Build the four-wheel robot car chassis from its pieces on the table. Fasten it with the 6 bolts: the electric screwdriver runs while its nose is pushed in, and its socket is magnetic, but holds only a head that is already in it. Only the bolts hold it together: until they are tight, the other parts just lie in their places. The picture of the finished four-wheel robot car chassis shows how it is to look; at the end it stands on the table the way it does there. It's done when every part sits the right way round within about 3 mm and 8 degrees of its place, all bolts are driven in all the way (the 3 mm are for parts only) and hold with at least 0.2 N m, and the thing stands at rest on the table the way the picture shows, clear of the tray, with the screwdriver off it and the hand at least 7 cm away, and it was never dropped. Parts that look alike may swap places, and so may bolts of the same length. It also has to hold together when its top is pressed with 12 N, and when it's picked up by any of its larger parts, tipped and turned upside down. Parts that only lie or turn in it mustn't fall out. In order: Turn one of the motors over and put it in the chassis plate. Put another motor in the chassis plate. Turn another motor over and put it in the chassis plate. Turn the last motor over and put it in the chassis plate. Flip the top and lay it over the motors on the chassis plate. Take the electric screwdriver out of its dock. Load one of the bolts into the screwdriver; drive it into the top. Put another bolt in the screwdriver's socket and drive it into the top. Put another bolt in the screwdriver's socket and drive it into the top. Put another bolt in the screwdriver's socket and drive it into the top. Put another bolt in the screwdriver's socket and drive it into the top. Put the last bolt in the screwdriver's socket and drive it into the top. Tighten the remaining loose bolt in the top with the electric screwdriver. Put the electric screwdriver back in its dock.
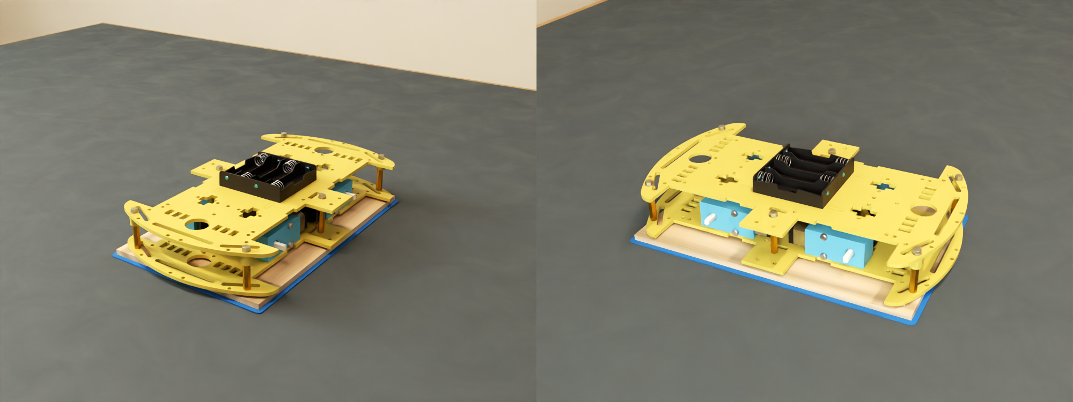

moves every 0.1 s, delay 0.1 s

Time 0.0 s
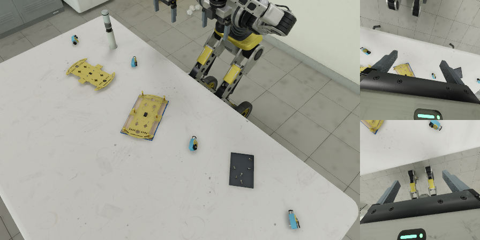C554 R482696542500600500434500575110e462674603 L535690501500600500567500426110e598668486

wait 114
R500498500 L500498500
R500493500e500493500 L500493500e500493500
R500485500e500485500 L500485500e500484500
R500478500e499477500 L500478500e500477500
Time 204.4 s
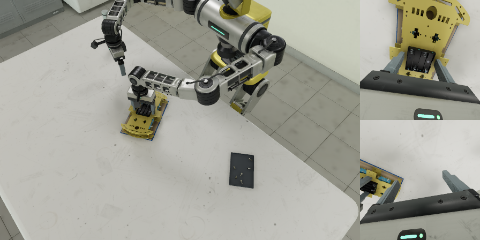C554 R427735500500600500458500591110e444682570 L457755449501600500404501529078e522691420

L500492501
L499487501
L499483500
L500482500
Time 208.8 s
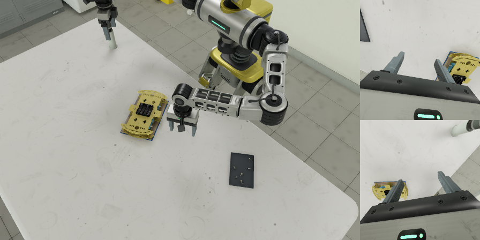C554 R419704528500600500523500597083e454670589 L504736402500600500404500529078e576675384

R485499546500531500495 L537499464500500500500
R485500546500532500500 L535500464e538496501
R485501545500532500495 L531500467
R484502545500531500500 L525498473
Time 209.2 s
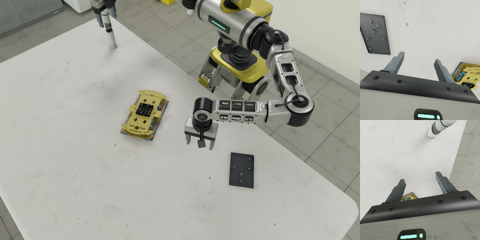C554 R413704548500600500566500576073e462671597 L520736386500600500404500529078e593674384

R484503544501531500497 L517498482
R484504543501530500500 L508499492
R485505539500527500500
R489505533500522501500
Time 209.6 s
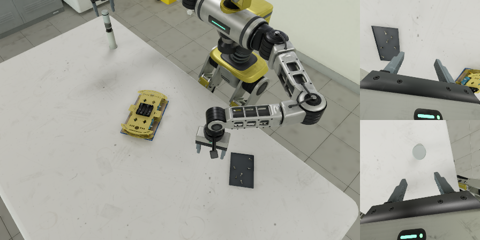C554 R407705565500600500590500543070e465672600 L526735380500600500404500529078e597674385

R493504523501515501500
R496504513501508500500
R497503506500504500500
hold
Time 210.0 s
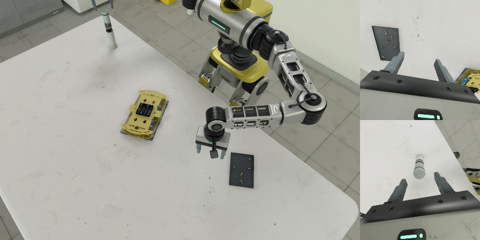C554 R404707575500600500598500520070e467672602 L526735380500600500404500529078e597674385

hold
hold
hold
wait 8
R500502500500500500489
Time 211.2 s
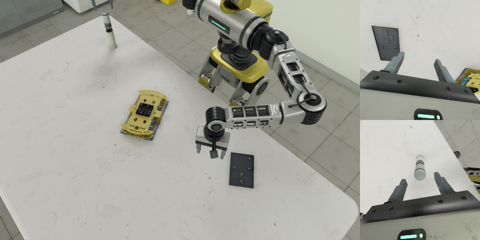C554 R403707576500600500598500519070e467672602 L525735380500600500404500529078e597674385

R500505500
R500510500500500500491
R500516499
R500522499500500500496
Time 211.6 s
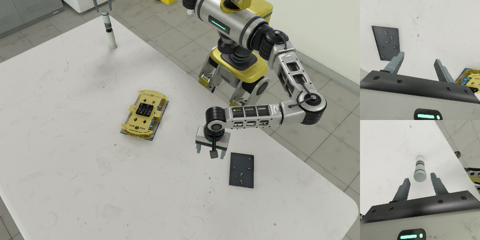C554 R403711576500600500598500519053e468672603 L525735380500600500404500529078e597674385

R500525500
R500525501e503504502
R501522501
R502518500
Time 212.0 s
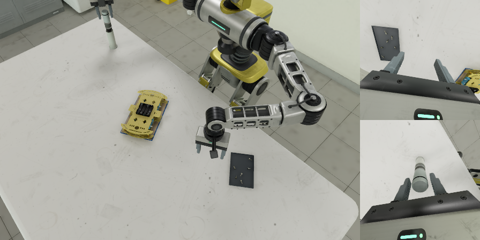C554 R403721576500600500598500519049e469673604 L525735380500600500404500529078e597674385

R501512499
R500508500
R500504500
hold
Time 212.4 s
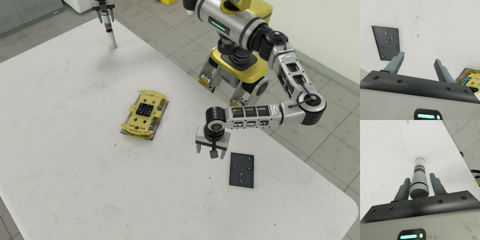C554 R404725576500600500598500519049e470673604 L525735380500600500404500529078e597675385

hold
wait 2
R500500500500500500460
R500500500500500500460
R500500500500500500460
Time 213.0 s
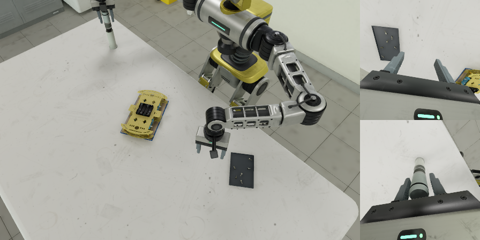C554 R404725576500600500598500519035e470673604 L525735380500600500404500529078e597675385

R501500500500500499490
R501500500500500499490
R501500500500500500490
hold
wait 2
